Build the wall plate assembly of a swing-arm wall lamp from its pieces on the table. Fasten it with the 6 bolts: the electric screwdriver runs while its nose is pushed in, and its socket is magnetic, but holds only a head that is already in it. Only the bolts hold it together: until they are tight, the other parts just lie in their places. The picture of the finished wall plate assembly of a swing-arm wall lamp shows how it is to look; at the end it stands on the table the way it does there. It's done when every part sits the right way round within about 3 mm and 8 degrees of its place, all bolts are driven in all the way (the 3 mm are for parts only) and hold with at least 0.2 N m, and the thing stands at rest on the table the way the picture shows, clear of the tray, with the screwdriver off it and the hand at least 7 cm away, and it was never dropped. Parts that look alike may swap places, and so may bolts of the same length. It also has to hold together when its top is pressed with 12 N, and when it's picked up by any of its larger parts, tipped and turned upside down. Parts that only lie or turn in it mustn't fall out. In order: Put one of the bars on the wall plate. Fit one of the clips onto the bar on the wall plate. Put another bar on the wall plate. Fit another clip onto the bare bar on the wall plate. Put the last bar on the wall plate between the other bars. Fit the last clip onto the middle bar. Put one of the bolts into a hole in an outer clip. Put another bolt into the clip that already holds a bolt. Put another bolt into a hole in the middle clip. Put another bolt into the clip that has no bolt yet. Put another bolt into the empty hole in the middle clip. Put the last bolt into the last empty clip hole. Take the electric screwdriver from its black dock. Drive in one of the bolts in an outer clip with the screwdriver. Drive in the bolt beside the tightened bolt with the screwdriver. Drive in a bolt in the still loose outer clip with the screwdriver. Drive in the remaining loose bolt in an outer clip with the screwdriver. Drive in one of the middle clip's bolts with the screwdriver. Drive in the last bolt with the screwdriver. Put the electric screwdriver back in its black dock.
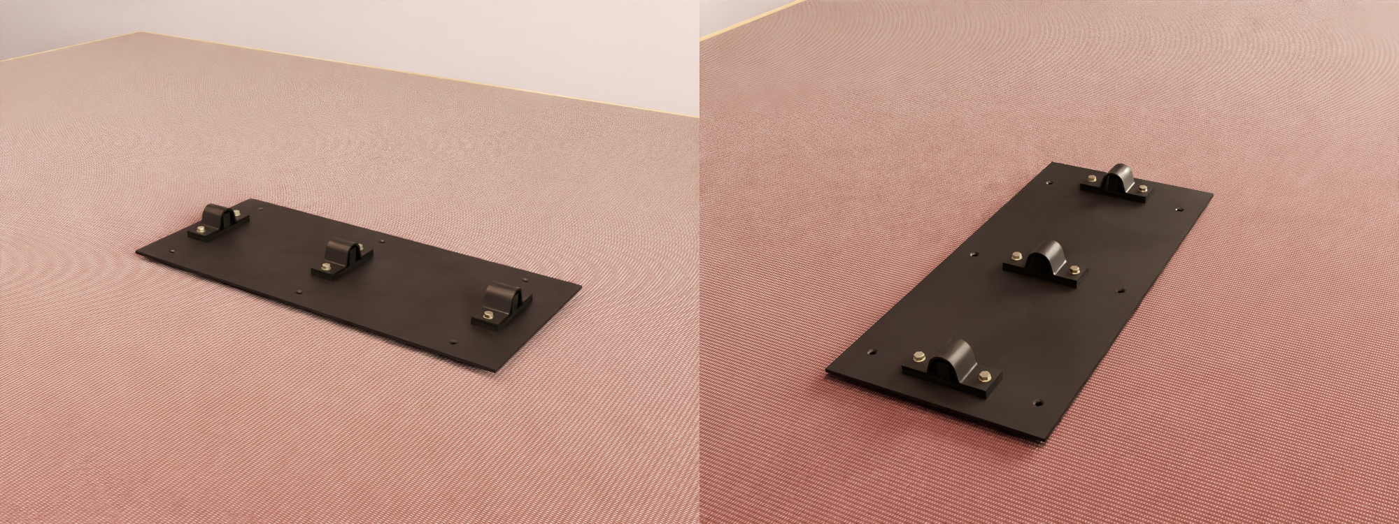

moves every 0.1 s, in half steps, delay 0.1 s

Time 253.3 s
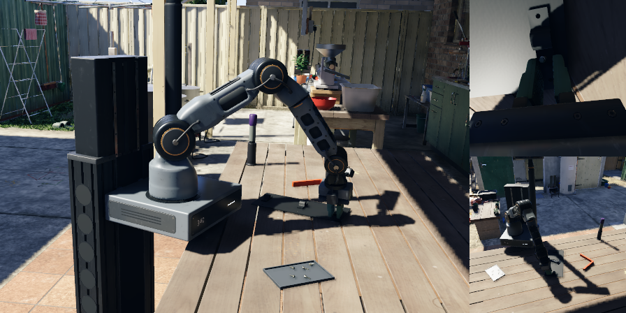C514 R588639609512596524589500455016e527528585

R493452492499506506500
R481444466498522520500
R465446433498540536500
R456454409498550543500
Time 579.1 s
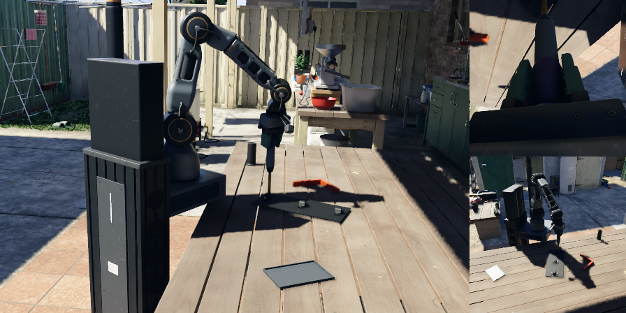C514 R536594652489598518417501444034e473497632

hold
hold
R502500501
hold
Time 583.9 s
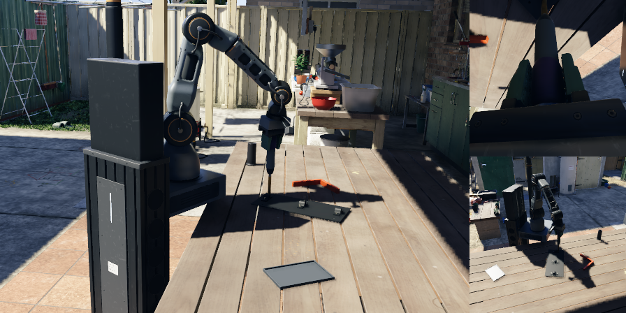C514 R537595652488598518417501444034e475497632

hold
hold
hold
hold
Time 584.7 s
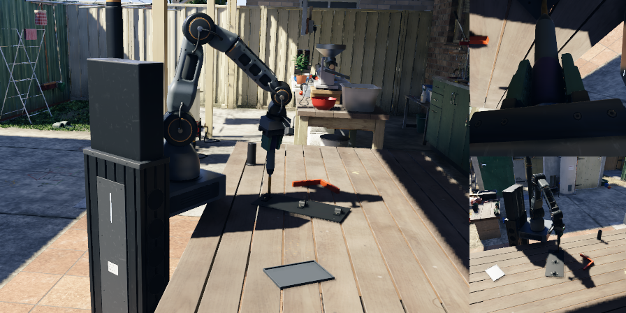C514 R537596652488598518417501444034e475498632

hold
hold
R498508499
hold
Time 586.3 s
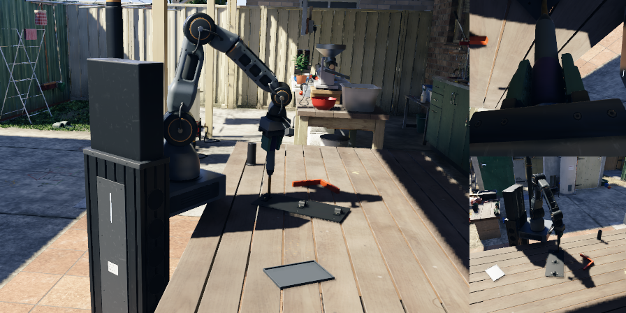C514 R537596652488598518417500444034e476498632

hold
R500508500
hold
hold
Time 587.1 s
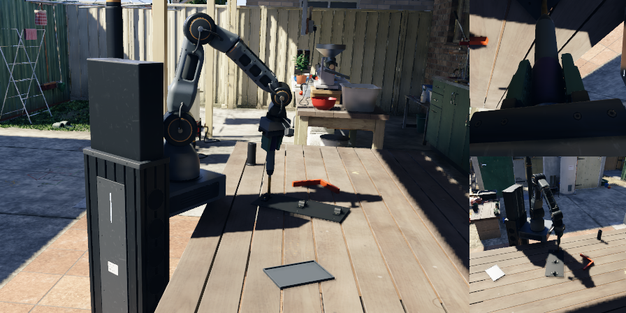C514 R537596652488598518417500444034e476498632

hold
hold
hold
hold
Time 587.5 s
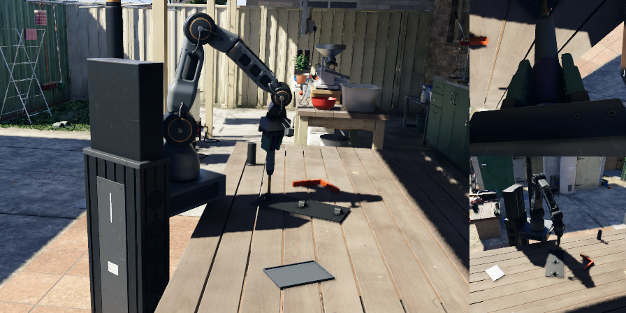C514 R537596652488598518417500444034e476498632

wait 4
R500502500
R497496501
R501496494504502500500
R507500481511502504500
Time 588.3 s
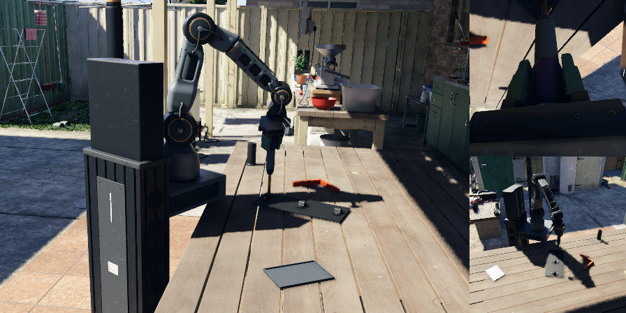C514 R537596652488598518417500444034e475498632

R512502472517500507500
R512502468518500508500
R512504468518500508500
R514506469518500508500
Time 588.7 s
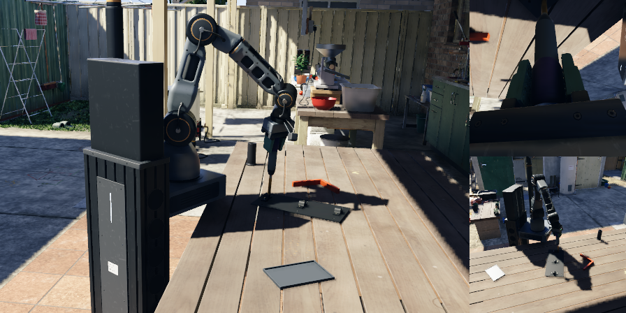C514 R539596647484594530417503445034e479498630

R513506470516500509500
R511506474514500508500
R510506476514500508500
R510504476512498507500
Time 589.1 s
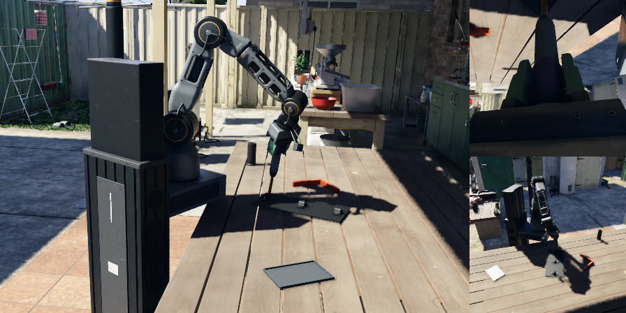C514 R541597641479588543416506446034e486500627

R509502477510498506500
R508498482509500505500
R505496487
hold
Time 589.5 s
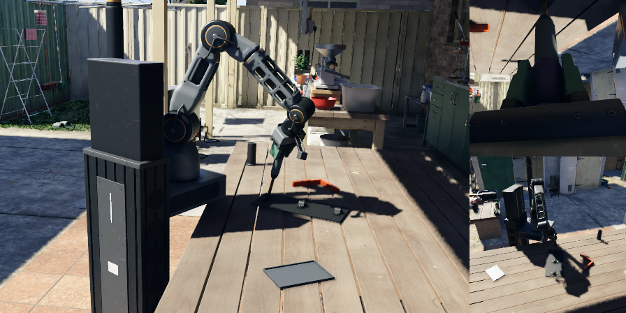C514 R543597636474582550416507446034e492503624

R500498500
hold
hold
hold
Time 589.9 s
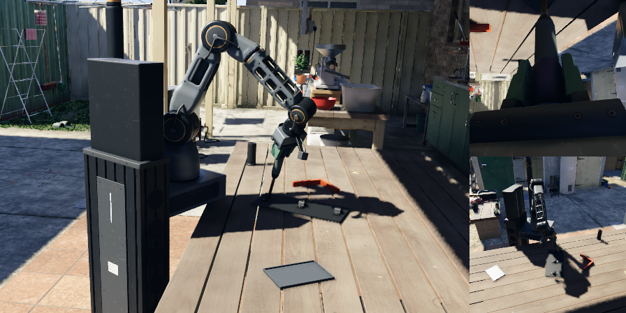C514 R543597636474582551416507446034e492503624

hold
R500498500502500501500
hold
hold
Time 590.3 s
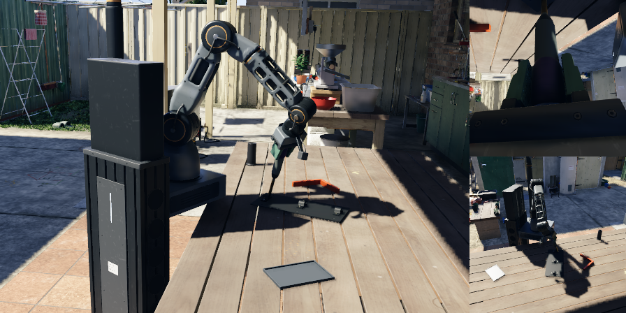C514 R543597636474582551416507446034e492503624

hold
hold
hold
hold
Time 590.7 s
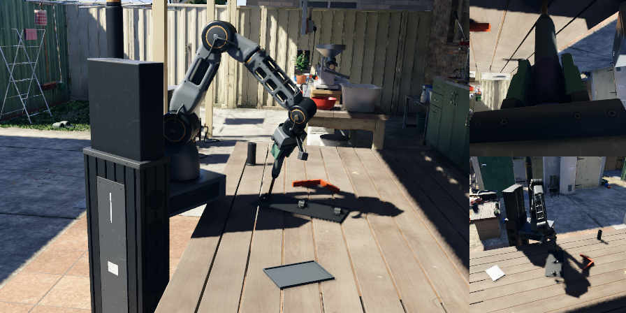C514 R543597636474582551416507446034e492503624

hold
hold
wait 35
R500496500
R500490500
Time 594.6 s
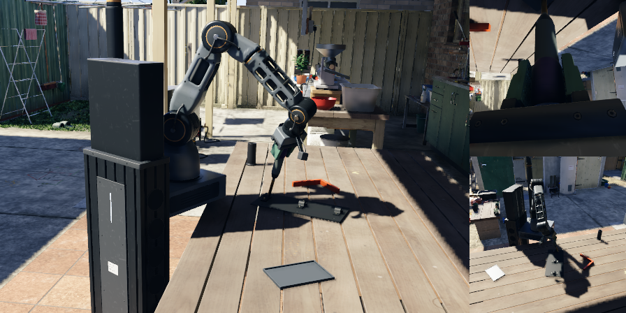C514 R543597636474582551416507446034e492503624

R494474503493494496500
R481454510482480487500
R465450517470468480500
R455466522461460475500
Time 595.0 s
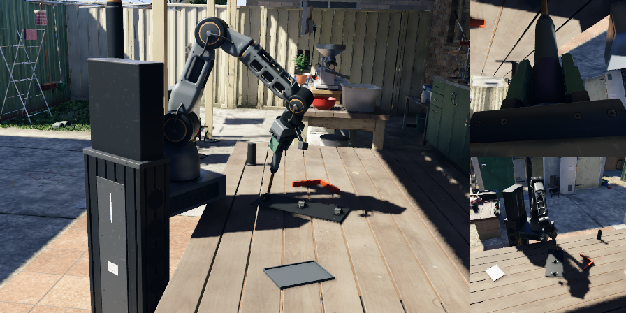C514 R541591637475588541422507438034e486501626

R458488520463462476500
R473504514473472482500
R488512505487484490500
R497508501
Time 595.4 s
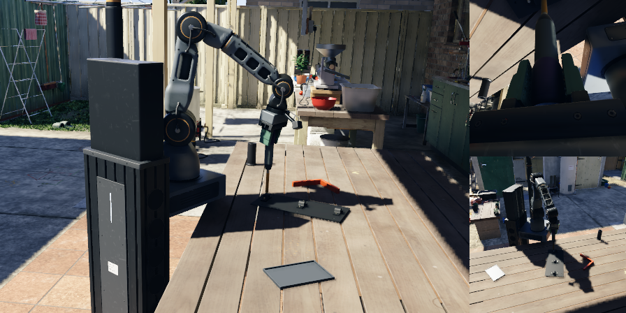C514 R534589641483598514440501420034e470497630

hold
hold
hold
R500498500498500499500
hold
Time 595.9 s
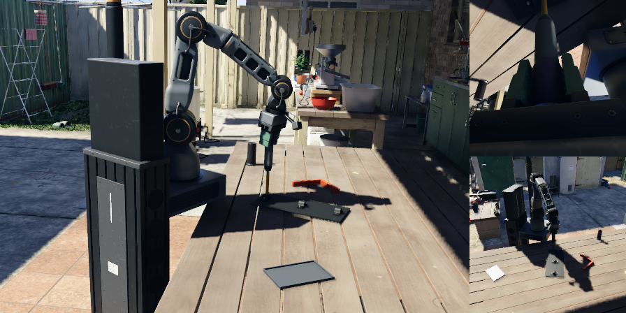C514 R533590641483598513441501420034e470497630

hold
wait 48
R497500501
R492506507
R487512511
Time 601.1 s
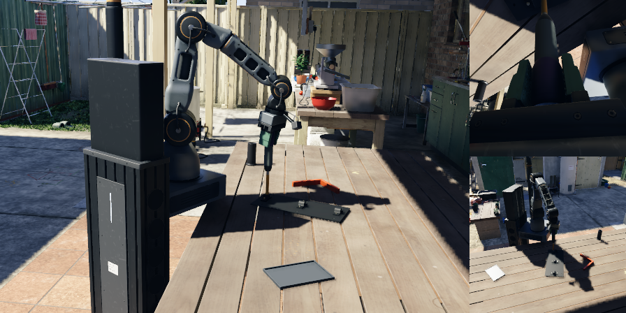C514 R533590641484598513441501419034e470497630

R491512508
R496506502500498500500
R498502499
hold
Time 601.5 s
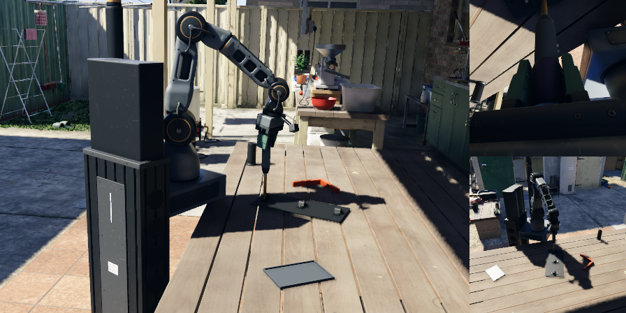C514 R531592642484598512441500419034e469497631

hold
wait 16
R502502501
R502504501
R500506500
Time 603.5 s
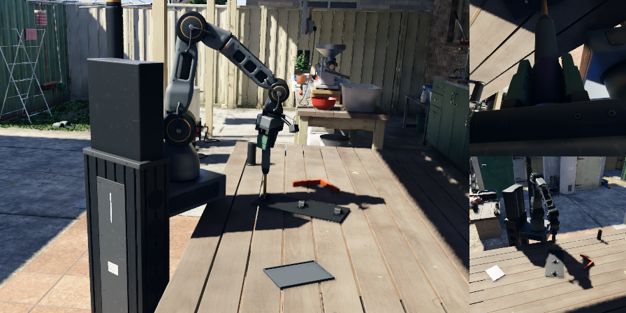C514 R531593642484598512441500419034e470497631

R498504499
R498504499
hold
hold
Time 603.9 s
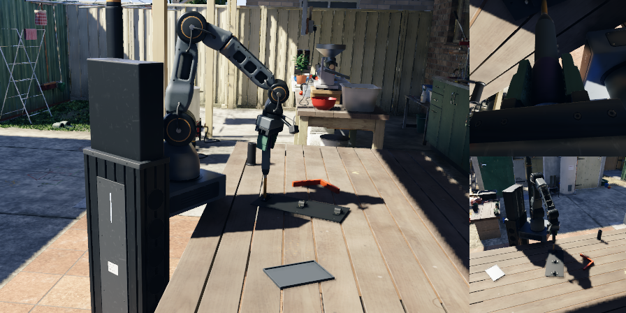C514 R531593642484598513441501419034e470497631

R498502499
R497502498
R495502497
R495502497499500502500
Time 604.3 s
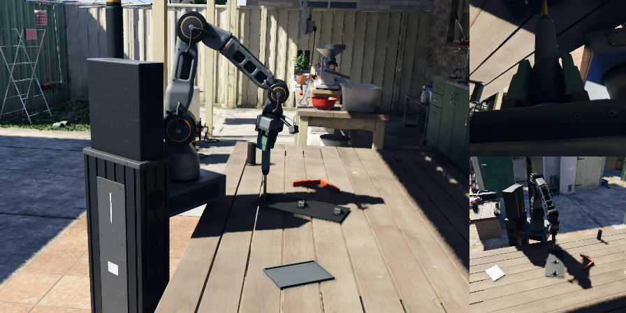C514 R531593642484598513441501419034e470497631

R498500499
hold
hold
hold
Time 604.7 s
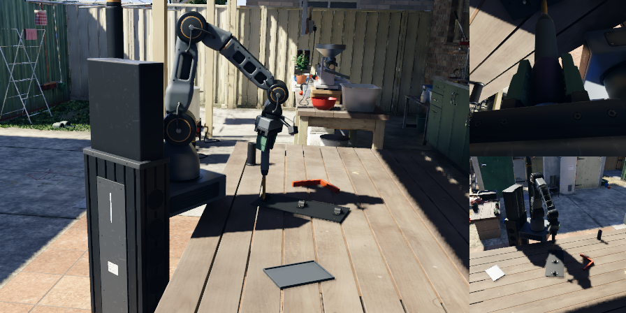C514 R531594642483598512441500419034e470497631

R502496501
hold
hold
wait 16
R500502500
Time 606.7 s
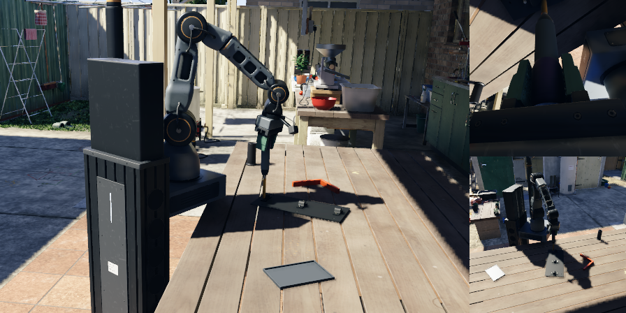C514 R531594642483598512441500419034e470497631

R500506500
R500508500
R500510500
R500506500
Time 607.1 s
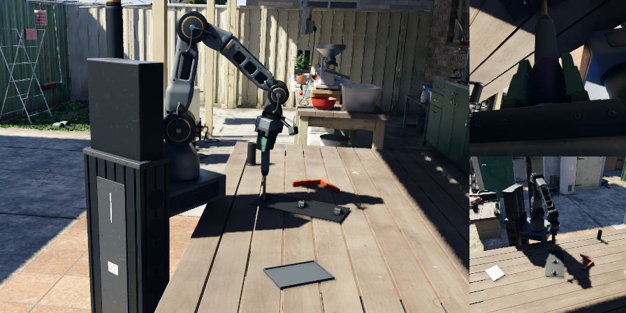C514 R531594642483598512441500419034e471497631

hold
R500506500
hold
hold
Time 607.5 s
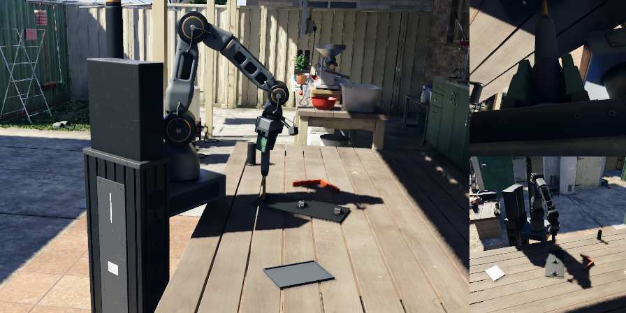C514 R531595642483598512441500419034e471497631

R500506500
hold
R500508500
hold
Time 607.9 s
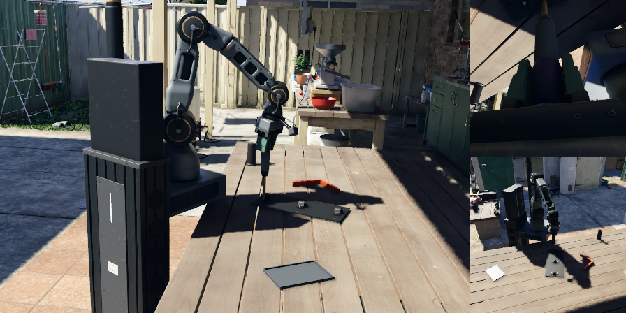C514 R531595642483598512441500419034e471497631

hold
hold
hold
R500508500
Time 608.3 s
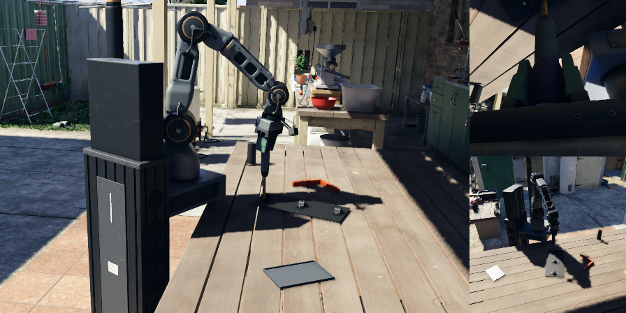C514 R531595642483598512441500419034e471497631

hold
hold
hold
hold
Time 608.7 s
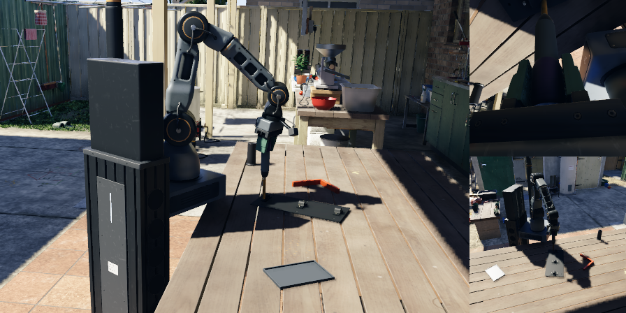C514 R531595642483598512441500419034e471497631

hold
R500508500
hold
R500506500500502500500
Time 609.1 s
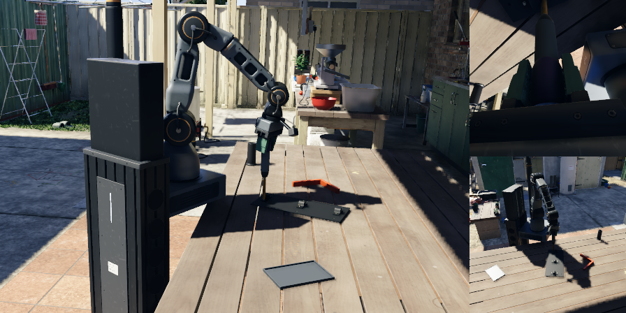C514 R531596642483598512441500419034e471497631

R500506500
R500508500
hold
hold
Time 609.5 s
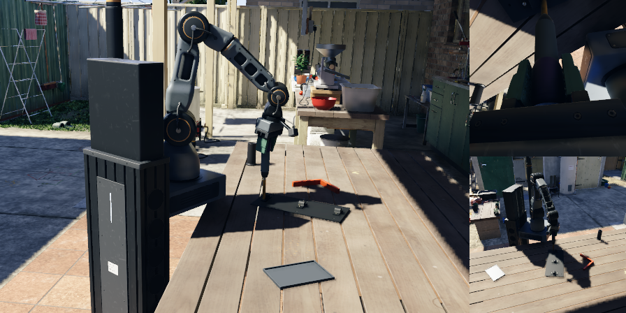C514 R531596642483598513441500420034e472497631

hold
hold
hold
hold
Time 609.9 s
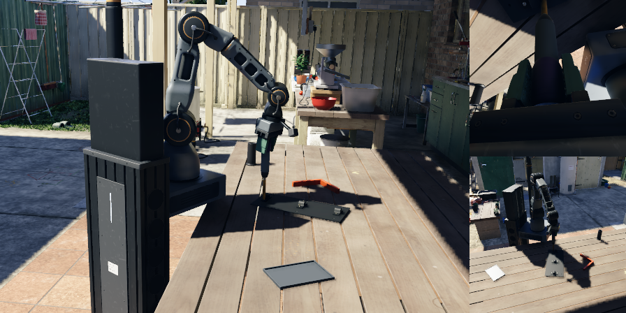C514 R531596642483598513441500420034e472497631

R500508500
hold
hold
hold
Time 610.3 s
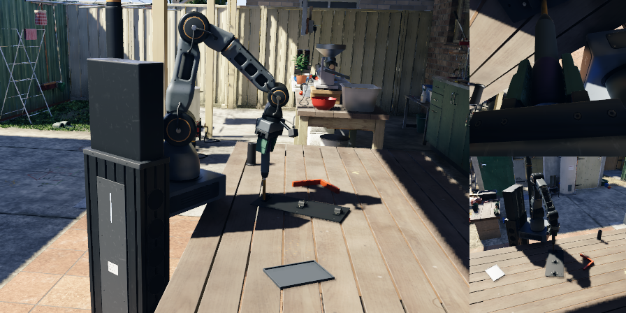C514 R531596642483598513441500420034e472497631

hold
hold
hold
R500508500
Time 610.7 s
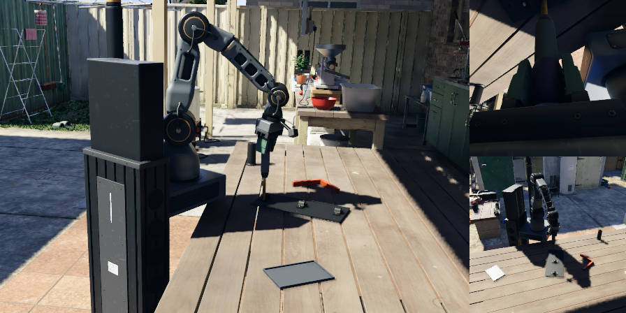C514 R531596642483598513441500420034e472497631

hold
hold
hold
hold
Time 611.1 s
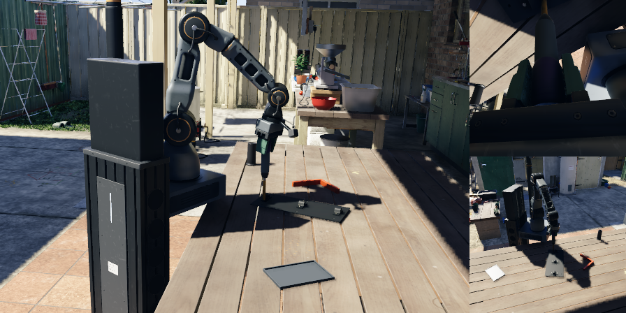C514 R531596642483598513441500420034e472497631

hold
R499508502
hold
hold
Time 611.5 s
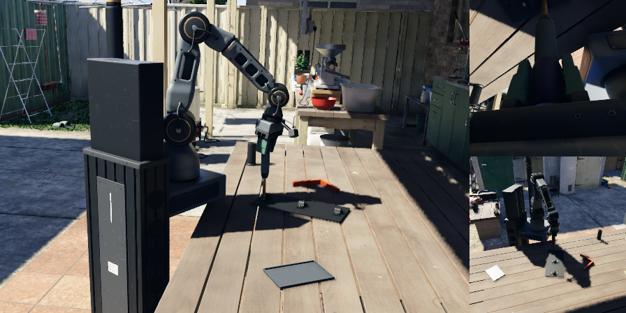C514 R531596642483598512442500419034e472497631

hold
hold
hold
hold
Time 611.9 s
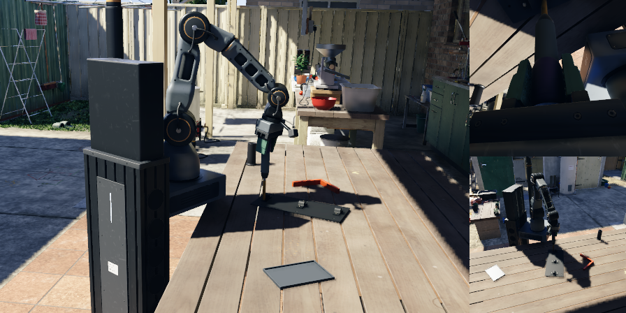C514 R531596642483598512441500419034e472497631

hold
hold
hold
hold
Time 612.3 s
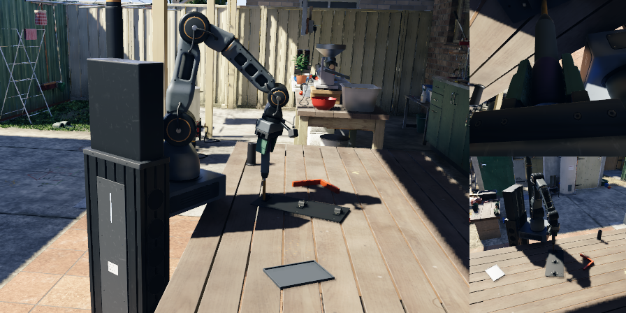C514 R531596642483598512441500420034e472497631

hold
hold
hold
hold
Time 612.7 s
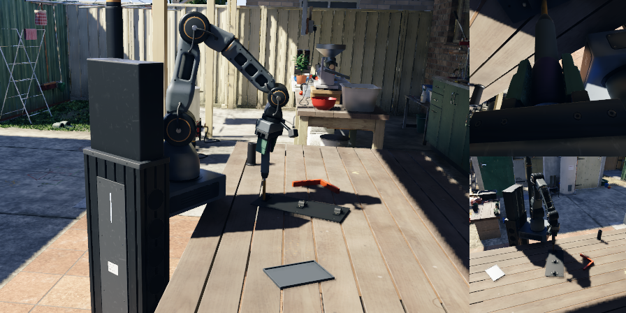C514 R531596642483598512441500420034e472497631

hold
R500502500
R500496500
R505494499501500503500
